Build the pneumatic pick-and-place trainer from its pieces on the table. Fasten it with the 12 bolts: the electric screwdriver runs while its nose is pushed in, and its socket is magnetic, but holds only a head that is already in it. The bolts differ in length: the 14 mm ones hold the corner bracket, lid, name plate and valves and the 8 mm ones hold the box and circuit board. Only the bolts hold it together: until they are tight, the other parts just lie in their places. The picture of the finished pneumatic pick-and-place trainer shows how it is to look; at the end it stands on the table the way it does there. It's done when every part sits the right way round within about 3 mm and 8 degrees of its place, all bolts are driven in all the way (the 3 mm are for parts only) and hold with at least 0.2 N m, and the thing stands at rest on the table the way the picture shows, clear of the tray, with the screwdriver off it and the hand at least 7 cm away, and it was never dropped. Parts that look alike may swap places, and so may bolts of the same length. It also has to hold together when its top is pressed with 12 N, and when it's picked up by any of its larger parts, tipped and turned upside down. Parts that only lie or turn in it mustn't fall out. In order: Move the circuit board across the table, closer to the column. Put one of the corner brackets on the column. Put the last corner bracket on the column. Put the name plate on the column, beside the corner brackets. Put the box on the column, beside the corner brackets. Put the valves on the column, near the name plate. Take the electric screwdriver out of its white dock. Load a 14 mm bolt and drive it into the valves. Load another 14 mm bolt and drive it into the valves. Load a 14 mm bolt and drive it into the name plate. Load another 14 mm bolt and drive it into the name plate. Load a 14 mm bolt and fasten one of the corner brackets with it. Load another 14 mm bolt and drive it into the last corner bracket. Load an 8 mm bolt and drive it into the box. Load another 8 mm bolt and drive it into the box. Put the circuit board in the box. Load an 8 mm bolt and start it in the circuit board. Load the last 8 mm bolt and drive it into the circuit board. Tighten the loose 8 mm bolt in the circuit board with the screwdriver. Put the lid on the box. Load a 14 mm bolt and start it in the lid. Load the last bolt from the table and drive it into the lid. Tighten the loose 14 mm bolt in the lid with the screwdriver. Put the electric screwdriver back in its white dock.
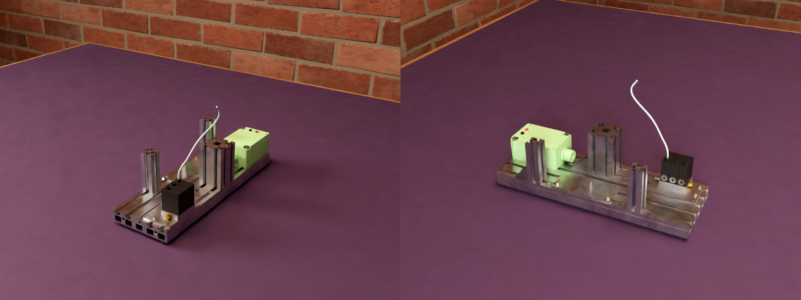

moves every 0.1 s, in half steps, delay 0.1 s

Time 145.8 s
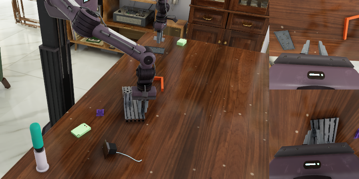C532 R513707527501600501400501492024e450597524 L542676669500600499462499408030e509572726

R498492501 L498500507500498500540
R497482500 L500502518502494499540
R497460500 L504506536503486497540
R496432498 L508512559503476497540
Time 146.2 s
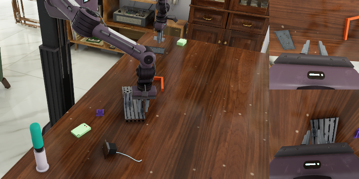C532 R513705527501600501400501492024e450596523 L542676670501600499464499407030e508573727

R495414497500498500500 L513518576505468496540
R490416498500492500500 L516520589505464496540e475524535
R480430501500478500500 L518520595505462496530
R463450503500456500500 L517522596506460495500
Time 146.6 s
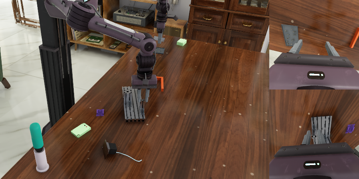C532 R512689527502600501401502489024e445587519 L545680686503600502486503401088e503576735

R449468505500440500500 L514522593508462493500
R442476503500432500500e462472480 L516520592505462493500e475520524
R439480502500430500500 L515518595505460493500
R440480507500430500500 L515520595506460492500
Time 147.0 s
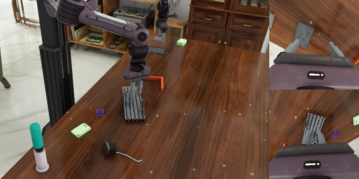C532 R503680528501600501414502450024e436580513 L550685707505600508516507402104e496580742

R443482507498432501500 L518520592505462490500
R450484503498442501500 L518518592503462492500
R463488500500456500500 L517518593503462492500
R474494501501470502500 L517520596505462490500
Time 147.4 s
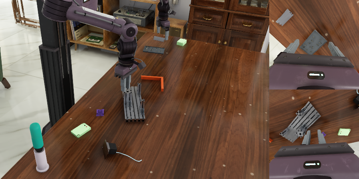C532 R491676529501600500449501414024e426577509 L554690729507599513545508411104e492582746

R484496500501484502500 L517520596505462490500
R494498500500494500500 L515520595504462489500
L514518593504462489500
R497500500 L514518593504462489500
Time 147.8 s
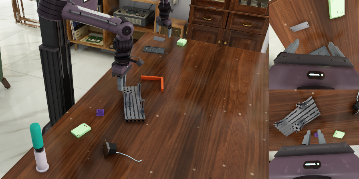C532 R488675529500600501462501407024e423576509 L558695750510598518570506429104e491584746

L513516586504466489500
L512514572502470490500
L509510553501478492500e521512482
L503504534502486493500
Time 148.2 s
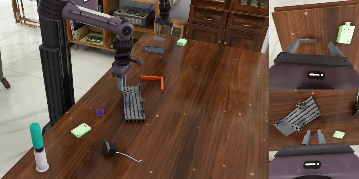C532 R488676529500600501462501407024e423576509 L562699769512597523587501450104e493588744

L503498519502492496500
hold
L497498500
hold
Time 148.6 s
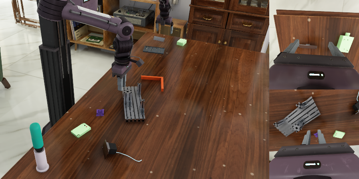C532 R488676529500600501462501407024e423576509 L563700775513596524590499457104e495589742

hold
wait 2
B499498500
B493490500
B486479500
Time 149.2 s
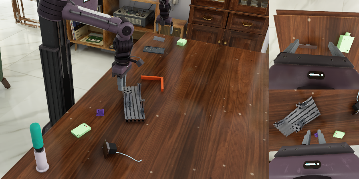C532 R488676529500600501462501407024e423576508 L562701775513596524590499456104e495589742

B482474501
B484478500
B492489500
hold
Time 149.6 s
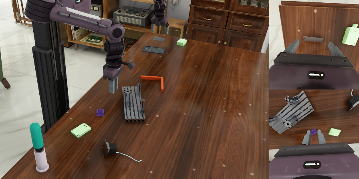C532 R477676522501600501462501407024e413576502 L552699768513596524590499456104e484588737

hold
hold
hold
hold
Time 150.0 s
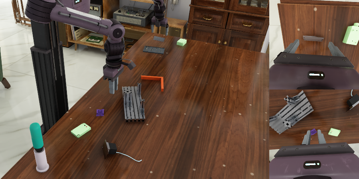C532 R479676523500600501463500407024e414576502 L553702768512596524590500456104e485589735

hold
hold
hold
hold
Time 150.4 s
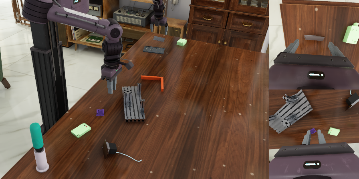C532 R477676522501600501462501407024e413576502 L552700768513596524590499456104e484589736

hold
hold
hold
hold
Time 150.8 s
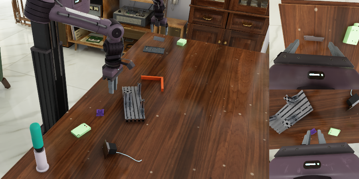C532 R478676522500600501462501407024e413576502 L552700768512596524590499456104e485589736

hold
hold
hold
hold
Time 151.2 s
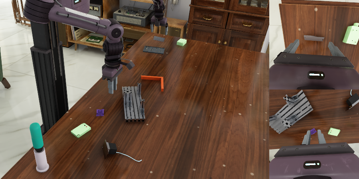C532 R478676522500600501462501407024e413576502 L552700768513596524590499456104e485589736

hold
hold
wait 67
L497506500
L498516501
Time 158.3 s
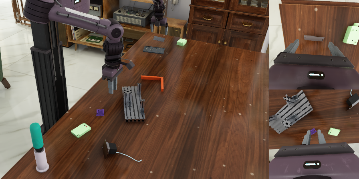C532 R478676522500600501462501407024e413576502 L552701768513596524590499456104e485589736

L500530503
L500540506502498499500
L500538506
L501528504
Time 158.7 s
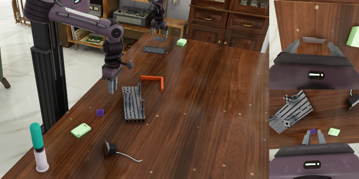C532 R478676522500600501462501407024e413576502 L552708769512596525590499457104e487594732

L500520503
L497516503
L497512503
L500508500
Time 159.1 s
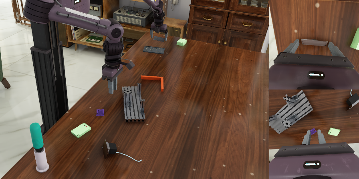C532 R478676522500600501462501407024e413576502 L553713770512596525590499457104e490599728

hold
L497498500
L497496500502500499460
L496496498502500499460
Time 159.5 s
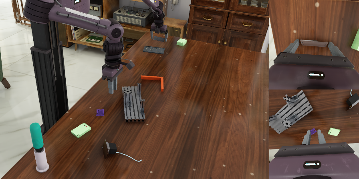C532 R478676522500600501462501407024e413576502 L553714771513596525590499457104e490601727

L496498498500500500460
hold
hold
L497496500500500500460
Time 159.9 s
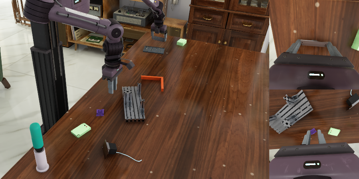C532 R478676522500600501462501407024e413576502 L553715770513596525590499457089e490601727

L496496498500500500490
L496496498500500500490
L497496500500500500490
hold
hold
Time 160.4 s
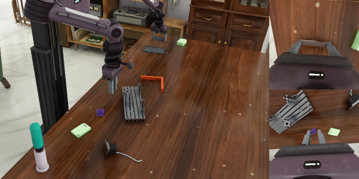C532 R478676522500600501462501407024e413576502 L553714771513596525590499457089e490601727

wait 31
R497500500500500500496 L497496497
R501498507507500496500 L497486497
R506496519516500494500 L497474497
R514492535532500488506 L495458491497500500500
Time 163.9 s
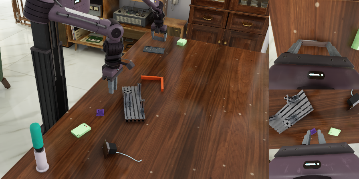C532 R478676523501600503462503407024e412577502 L553714770512596525590499457089e490600727

R524490553548500480500 L493448482496500501500
R529486565560500475500 L485448455487500503500
R530482572567500474500 L477454425477500510500
R533478572567500474500 L475462406471498512500
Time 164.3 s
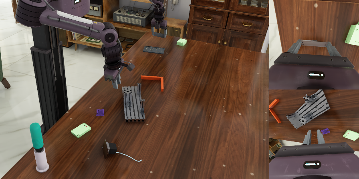C532 R484674535514593535465538414020e405580500 L552704765512597520590498457089e486591734

R536476572567500471500 L474468396468498512500
R537474571567500471500 L474472396466500513500
R533470566569500473500 L472474397466500513500
R532468565569500473500 L471476396466498513500e502490499
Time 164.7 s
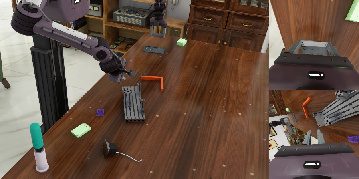C532 R492669551529560575477580445020e402588500 L547697744503600497591496458089e482587738

R529470562569502473500 L470476394466498513500
R529470565569502473500 L470474391468500515500
R528468566569500473500 L469474390468500515500
R525470563557502477500 L472472390465498514500
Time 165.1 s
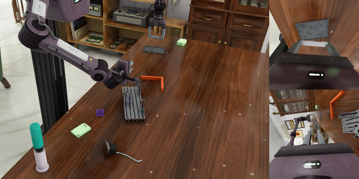C532 R499662565536509593496600492020e405604504 L541692721493596473591495460089e481585739

R522474560541502483500 L471472393466498513500
R519480547523502490500 L470472394466500513500
R510490531 L471470396466500513500
R505496515 L471470393466500513500
